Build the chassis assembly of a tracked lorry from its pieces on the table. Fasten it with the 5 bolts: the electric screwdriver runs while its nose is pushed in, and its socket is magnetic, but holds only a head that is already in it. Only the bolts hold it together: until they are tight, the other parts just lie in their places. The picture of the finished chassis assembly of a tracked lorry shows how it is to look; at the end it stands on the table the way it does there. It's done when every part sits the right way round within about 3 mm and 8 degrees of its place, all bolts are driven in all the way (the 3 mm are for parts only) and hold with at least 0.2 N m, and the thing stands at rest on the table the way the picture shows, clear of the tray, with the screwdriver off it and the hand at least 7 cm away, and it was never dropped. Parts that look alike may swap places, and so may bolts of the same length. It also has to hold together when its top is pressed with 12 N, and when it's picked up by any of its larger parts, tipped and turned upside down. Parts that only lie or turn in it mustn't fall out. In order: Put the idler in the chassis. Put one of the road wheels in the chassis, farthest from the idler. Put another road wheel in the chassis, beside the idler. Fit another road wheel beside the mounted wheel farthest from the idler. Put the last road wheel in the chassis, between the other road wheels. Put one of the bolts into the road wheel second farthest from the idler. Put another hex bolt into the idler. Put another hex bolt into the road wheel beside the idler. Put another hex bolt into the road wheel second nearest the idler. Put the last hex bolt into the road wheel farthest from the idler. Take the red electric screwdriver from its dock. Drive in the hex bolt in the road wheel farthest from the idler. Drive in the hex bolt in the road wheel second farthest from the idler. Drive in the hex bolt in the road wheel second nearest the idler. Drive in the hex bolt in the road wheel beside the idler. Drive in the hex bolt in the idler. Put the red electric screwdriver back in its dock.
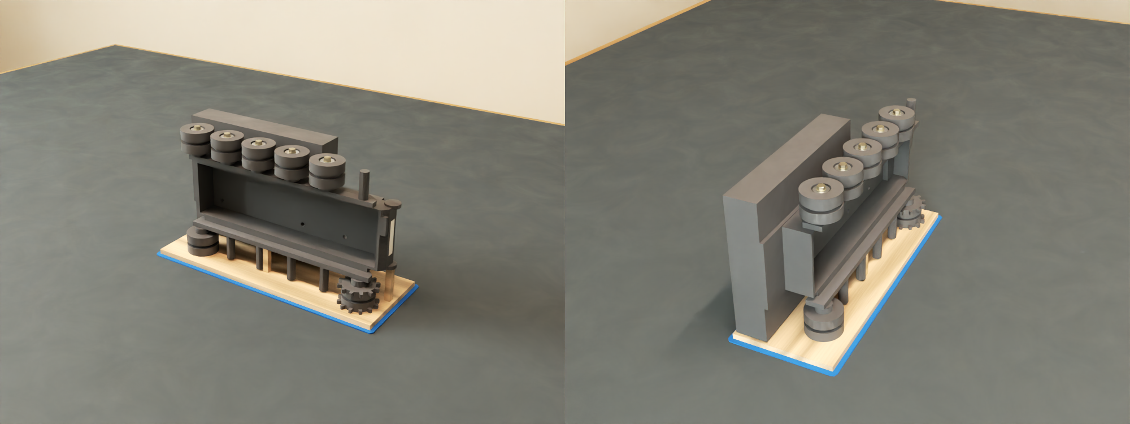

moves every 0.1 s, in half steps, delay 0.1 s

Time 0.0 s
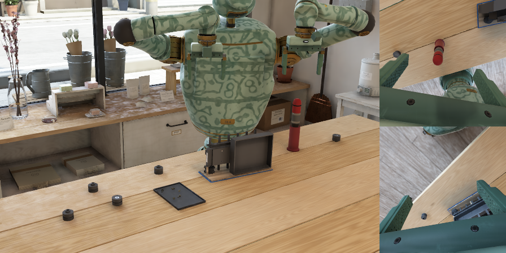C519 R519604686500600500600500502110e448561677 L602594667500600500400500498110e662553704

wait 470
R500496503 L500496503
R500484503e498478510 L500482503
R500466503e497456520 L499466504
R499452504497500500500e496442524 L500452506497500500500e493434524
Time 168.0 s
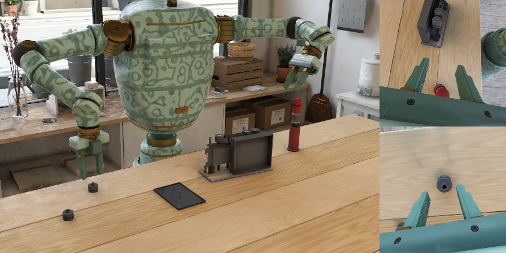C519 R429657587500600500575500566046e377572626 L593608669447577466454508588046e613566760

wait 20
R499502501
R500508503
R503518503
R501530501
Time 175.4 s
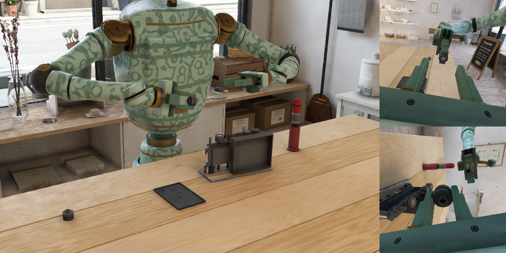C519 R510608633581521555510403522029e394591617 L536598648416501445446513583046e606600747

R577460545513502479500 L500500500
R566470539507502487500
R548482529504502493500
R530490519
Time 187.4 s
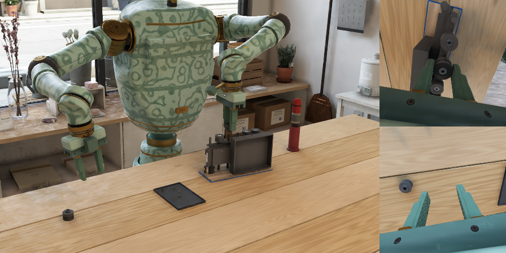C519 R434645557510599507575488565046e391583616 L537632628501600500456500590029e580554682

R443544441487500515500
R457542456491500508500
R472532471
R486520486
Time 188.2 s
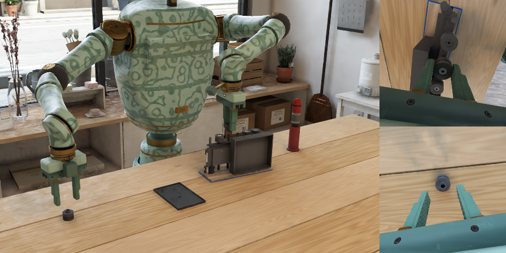C519 R421657544500600499575500566046e399588612 L537632628501600500456500590029e580554682

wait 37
L500500503
L500506503
L499510504
L499510504
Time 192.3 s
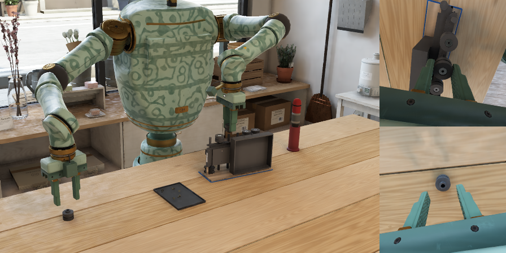C519 R421657544500600499575500566046e399588612 L537633629501600500456500590029e580555682

L499510504
L500510503
L499510501
L499510501
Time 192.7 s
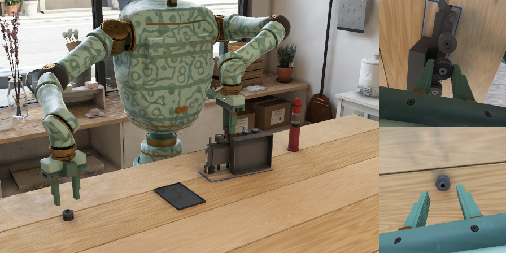C519 R421657544500600499575500566046e399588612 L537635629501600500456500590029e581556682

L500510503501500501500
L500508503
L500510503
L499498501500500500500
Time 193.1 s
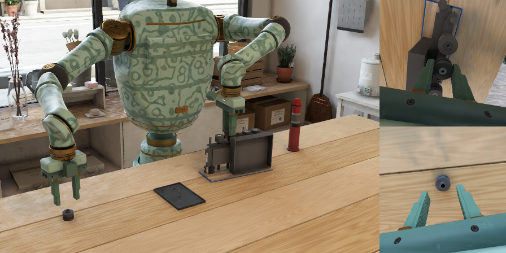C519 R421657544500600499575500566046e399588612 L537637629500600500456500590029e581558682

hold
L500494503
hold
hold
hold
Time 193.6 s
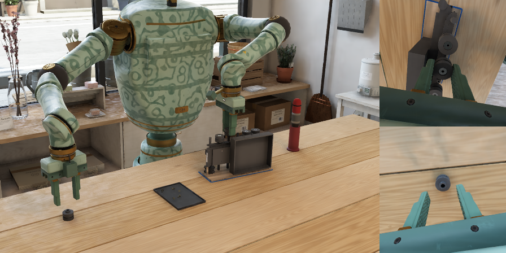C519 R421657544500600499575500566046e399588612 L537636629500600500456500590029e581557682

hold
L500500503
L500502503
L500506503
L500512503
L500500500500500500500
L500498503
hold
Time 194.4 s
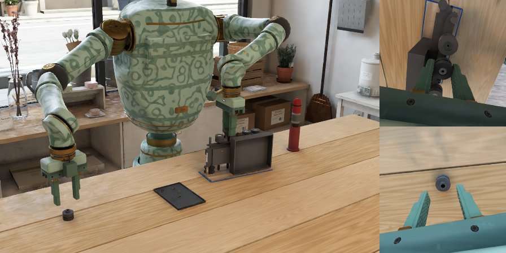C519 R421657544500600499575500566046e399588612 L537637629500600500456500590029e581558682

L500498503
hold
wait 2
L500500503503500500500
hold
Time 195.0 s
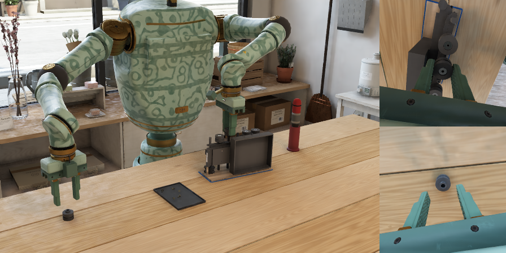C519 R421657544500600499575500566046e399588612 L537636629500600500456500590029e581557682

hold
L501504501
L500510500
L499510501
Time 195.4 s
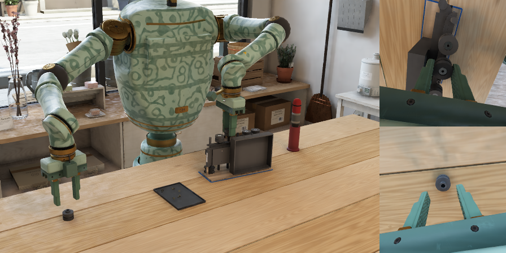C519 R421657544500600499575500566046e399588612 L537637629500600501456499590029e581558682

L499508501
L499508501
L499508501
L499508501
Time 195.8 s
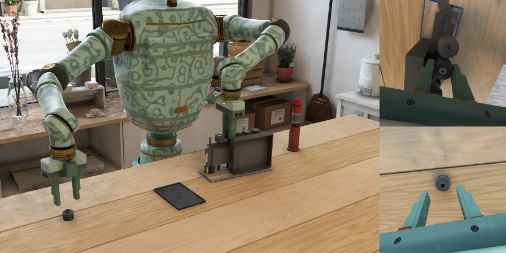C519 R421657544500600499575500566046e399588612 L537639629500600501456500590029e580560681

L500510503
L500510503
L499508501
hold
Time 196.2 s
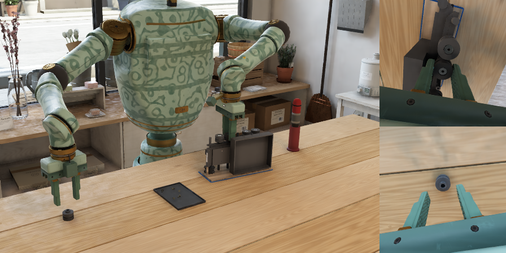C519 R421656544500600499575500566046e399588612 L537641629500600501456500590029e580560681

L500500500
hold
hold
hold
hold
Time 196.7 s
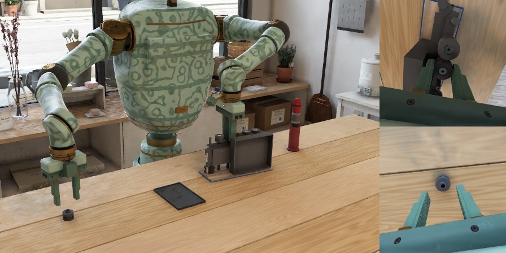C519 R421657544500600499575500566046e399588612 L537641629500600501456499590029e580561681

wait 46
L499500501500500500515
L499500501500500500508
hold
hold
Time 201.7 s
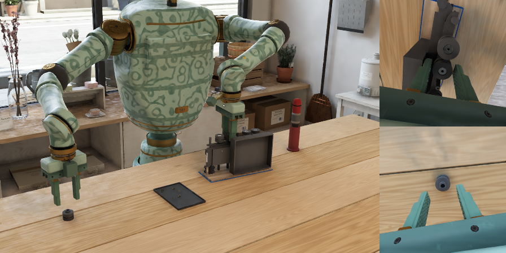C519 R421657544500600499575500566046e399588612 L537641629500600501456499590037e580561681

L501498501
R500504503 L501492501
R500514503 L500486503
R500528500 L499478501
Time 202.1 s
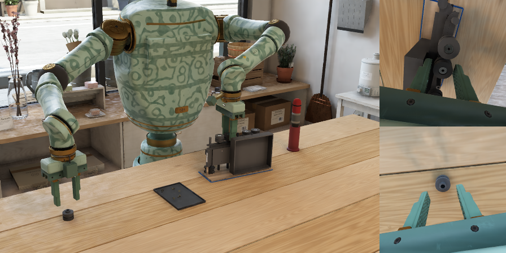C519 R421658544500600499575500566046e399588612 L537639629500600501456499590037e580560681

R501536499 L500472500
R501540501 L501470501
R501538501 L500470503
R499526501 L500478500
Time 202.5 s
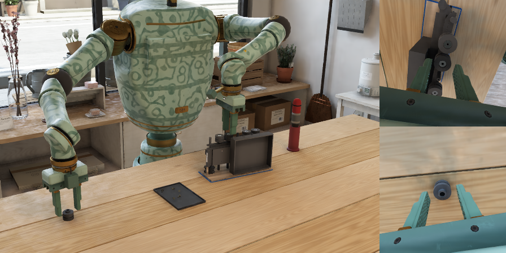C519 R421666544500600500575500566046e402591612 L537634629500600501456499590037e581557682

R500514500 L500486500
R499506499 L499492501
hold
hold
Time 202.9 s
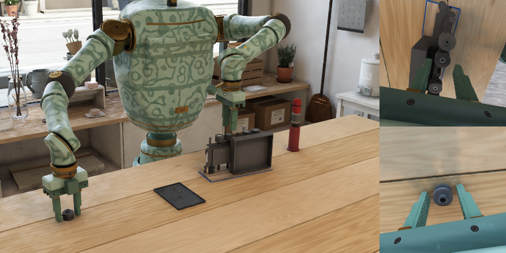C519 R421669544500600500575500566046e404593612 L537631629500600501456499590037e581555682

R501498501500500500460
R499498501500500500460
R499498501500500500460
R499500501500500500490
R501500501500500500490
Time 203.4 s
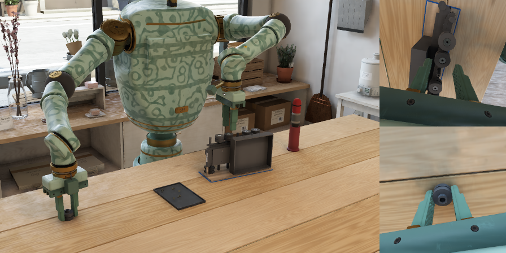C519 R421669544500600500575500566029e404593612 L537631629500600501456499590037e581555682

R501498501500500500490
hold
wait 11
R500496500 L501498501499500501500
R499490501 L501494504493500507500
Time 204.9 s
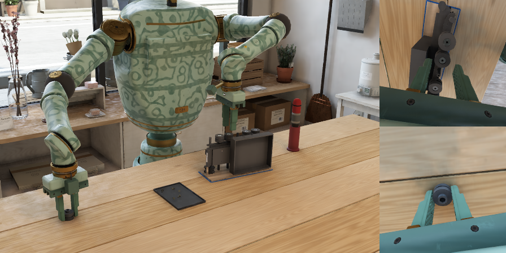C519 R421669544500600500575500566029e404593612 L537631629500600501456499590037e581555683

R503480506 L501488510489500517500
R511464514501500496500 L503478520480500531500
R525450526507500490500 L503470525471500545500
R541442541511500483500 L503462528464500555500
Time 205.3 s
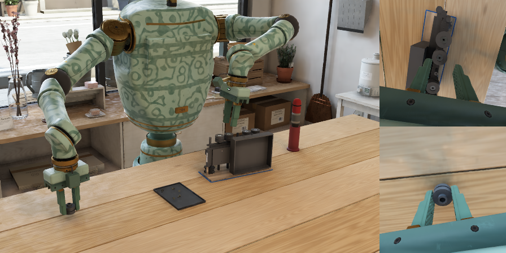C519 R423663546502600500575498566029e401591612 L537628632483598489456503590037e590557689

R556440554514500478500 L503458528460500562500
R571444567519500473500 L501454530457500565500
R580448573522500471500 L501450530457500565509
R581450577523500469500 L504446530460500565500
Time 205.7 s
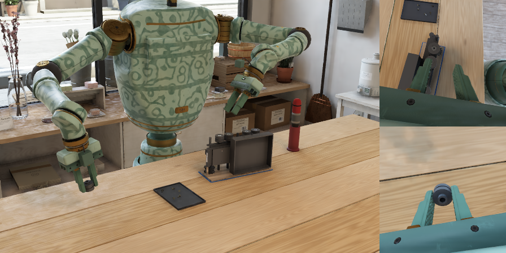C519 R438650560521597513573476564029e392586616 L537617639439568460453510588046e610576722

R580450579523500466500 L505442531460500565500
R580450576523500466500 L504442533458500563500
R580450573523500466500 L503444531461500558500
R580452573522500468500 L498448524468498548500
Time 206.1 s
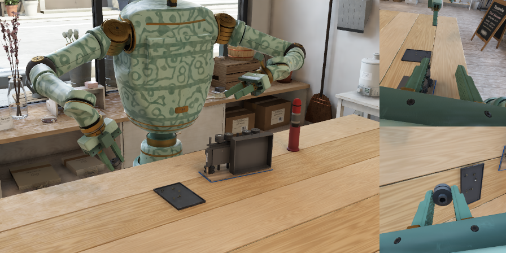C519 R454640575540588525566453559029e389584618 L538607645419527448449512585046e610590739

R577452573522500468500 L494456517477500537500e466572534
R577452573522498468500 L490470510487500521500
R581450574523498466500 L491484503493500510500e483530503
R581452574524500468500 L494492500
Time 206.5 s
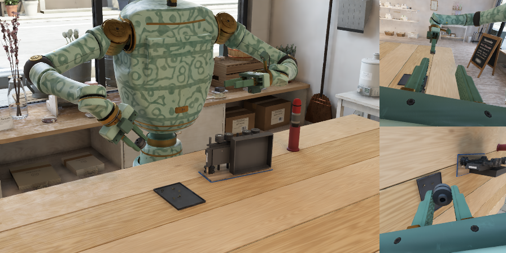C519 R471630590559572538552431551029e387583619 L537599648416502445446513583046e604603748

R581452572522500468500e503510500 L497498500
R581450572522500468500
R583448570522500468500
R580450573522500468500
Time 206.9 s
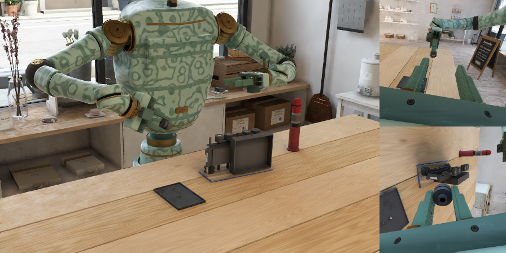C519 R488620606572549548534414538029e388586619 L537598648416501445446513583046e603605748

R577452573522502468500
R577454573522502468500
R578454572522500468500
R580456570519500470500e549572508
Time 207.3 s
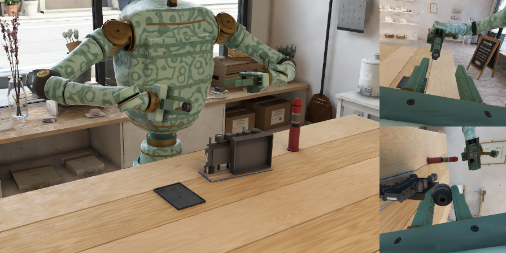C519 R505610622581523554512404524029e392594619 L537598648416500445446513583046e603605747

R580458570517502475500
R576460569513502479500
R567466563510502485500
R557474550
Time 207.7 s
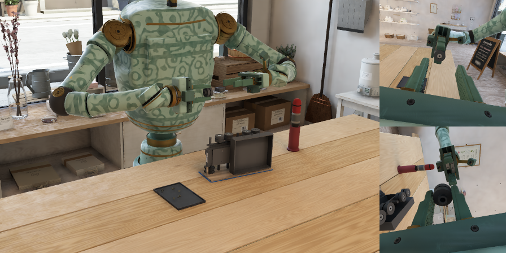C519 R522602637583503555496401513029e404608620 L537598648416500445446513583046e603605747

R545482537501500496500
R528490523
R515496513
hold
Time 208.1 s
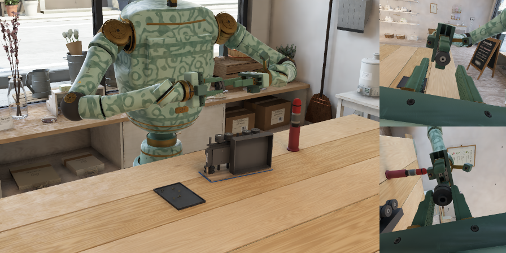C519 R530599644583500555493401511029e413611618 L537598648416500445446513583046e603605747

hold
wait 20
L497500500
L494500497
L487498493e492514489
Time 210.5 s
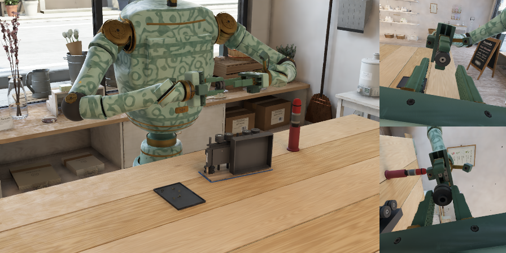C519 R531599644583500555493401511029e414612618 L536599648416500445446513583046e603605747

L478498486
L472498483
L469498480
L473500481
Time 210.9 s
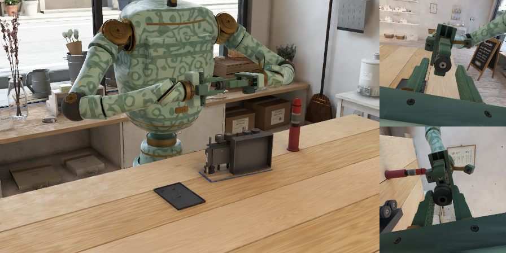C519 R531599644583500555493401511029e414612618 L532598645416500445446513583046e602608743

L479500487
L487498493
hold
hold
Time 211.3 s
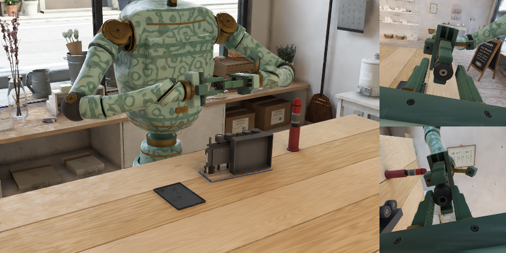C519 R531599644583500555493401511029e414612618 L528598642416500445446513583046e601609739

L499500501500500500460
L499500501500500500460
L500500500500500500463
hold
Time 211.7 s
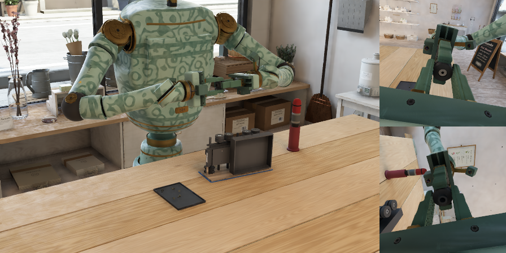C519 R531599644584500555493401511029e414612618 L528598642416500445446513583029e601609738

hold
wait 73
R499498501500500500515
hold
hold
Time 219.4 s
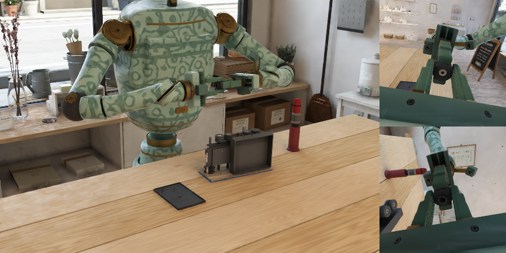C519 R531599644584500555493401511042e414612618 L528598642416500445446513583029e600609738

hold
R497500500 L500500503
R490500496 L501500504
R480500486501500501500 L508500506503500497500
R465502473500500506500 L515506507507500490500
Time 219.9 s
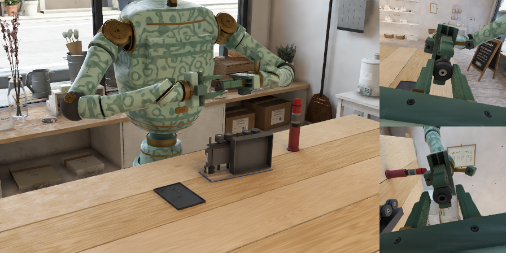C519 R529599643584500555493401511044e413611618 L528599642416501445446513583029e601609739

R455510460503500514500 L518516504514500478500
R452524446505502528500 L523528497523502463500
R455538434508506545500 L526540489532502452500
R460550430511510560500 L526548483537500444500
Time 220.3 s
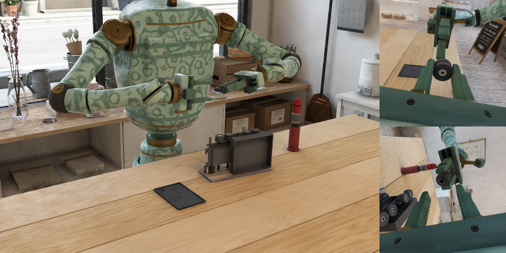C519 R519604631583516553515401507044e402601616 L533605642420530449450512586029e608594736

R463560427511514568469 L524550482540500441500
R464562429511518571500 L523550480542498437500
R467562429509524572500 L521550479542498437500
R467566426505528571500 L521548482542500437500
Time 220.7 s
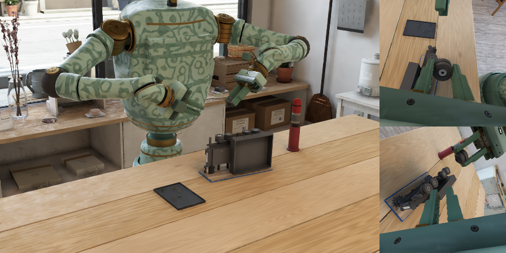C519 R512616617574548547557418496013e401591612 L538615638441571462453509588029e609580723

R468570425504532569500 L520548483540500438500
R468572425501538566500 L519546485539500440500
R468570425495542564500 L516542490536500445500
R468568425491544562500 L511538492529500455500
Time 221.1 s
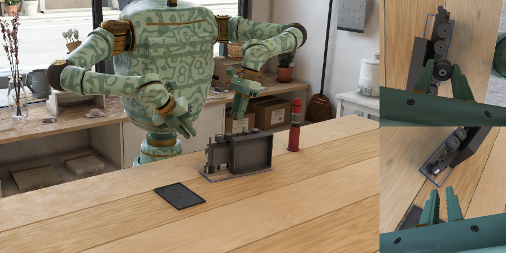C519 R505631601551580532586456475013e407584607 L543625634480597487456503590029e600565701

R471566428488546559500 L506534494520500469500
R472566432485550556500 L503526497511500483500
R477568439483548551500 L500516500504500493500
R482570447483540542500 L499506501
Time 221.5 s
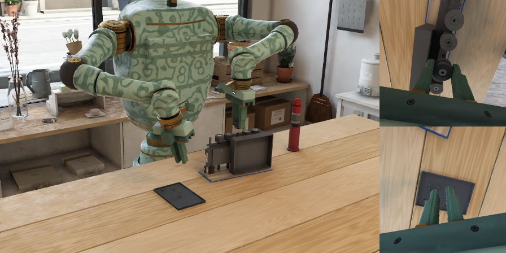C519 R498646585519597512583490446013e418581603 L545632632500600500456500590029e589561688

R489570457484532532500
R497564472488520520500
R502550484493510510500
R504530496
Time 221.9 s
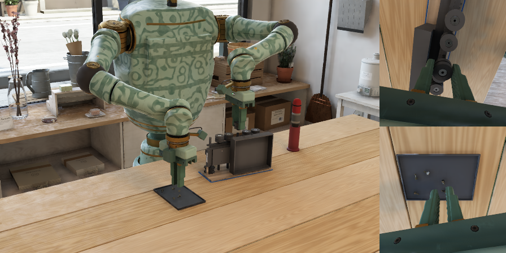C519 R496661575499600500571501429013e432585602 L545632632501600500456500590029e589561688

R503516503
hold
R503502503
hold
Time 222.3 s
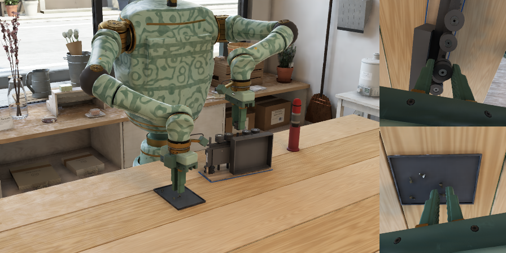C519 R496663575499600500571501429013e433586602 L545632632500600500456500590029e589561688

hold
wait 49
L499502501
L499508501
L497512503
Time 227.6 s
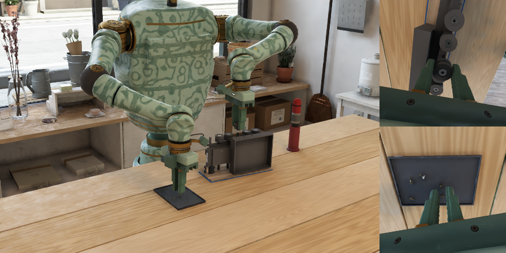C519 R496663576499600500571500429013e433586602 L545633633500600500456500590029e589562688

L499510504501500499500
L500508503
L500508500
L500508500
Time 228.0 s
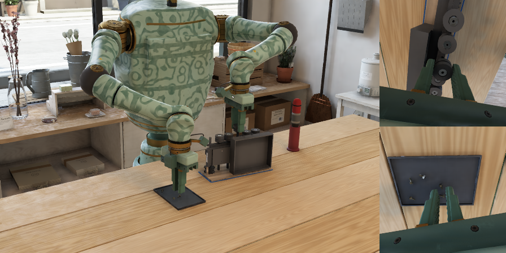C519 R496663576499600500571500429013e433586602 L544635633501600501456500590029e588563688

L500508503
L499508501
L497510503
L499510501
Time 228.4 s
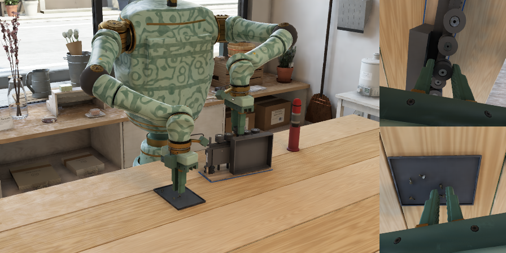C519 R496663576499600500571500429013e433586602 L544637633501600500456500590029e588564687

L499508501
L499508501
L499508501
L499510501
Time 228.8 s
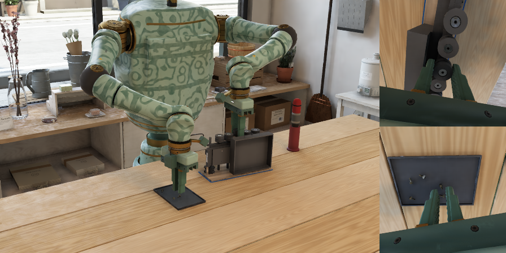C519 R496663576499600500571500429013e433586602 L544639633501600501456500590029e588566687

L500500500
hold
hold
L499498501
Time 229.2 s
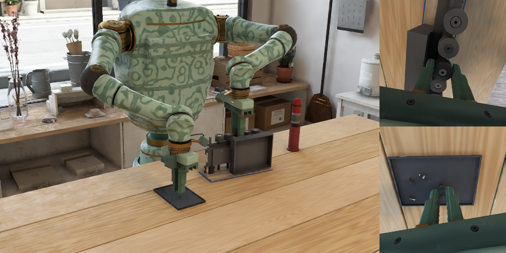C519 R496664576499600500571501429013e433586602 L545639633501600501456499590029e588566687

hold
hold
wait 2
L501500499
L501502499
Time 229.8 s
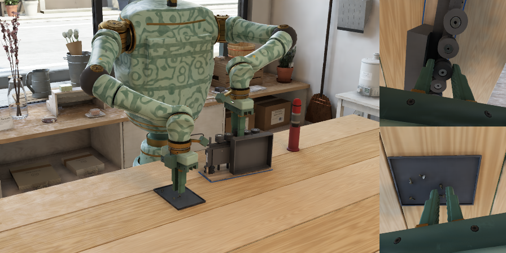C519 R496663576499600500571500429013e433586602 L544639633501600501456500590029e588566687

L501502501
L501502501
L500502503
L499502504
